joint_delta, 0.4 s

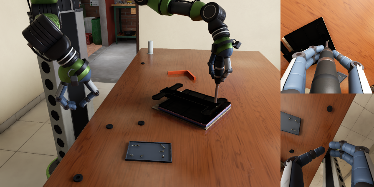R joints 41 -8 104 38 -94 92, 372 -392 172, -2 -5 -100, -65 -76 5, 9, tips 0 -14 130, 12 13 131, -12 13 131. L joints -13 30 55 21 -49 143, 684 57 180, 3 3 -100, 76 -65 0, 20, tips 0 19 145, 12 -16 146, -12 -20 146. Torso joints 798. Base. Camera 863 -829 511, -47 77 -42, 86 52 -2

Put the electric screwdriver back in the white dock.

R500500500500500500501t500501500i500499500m500499500 L499515468504517493485t500469483i500523489m500528487 B500500500
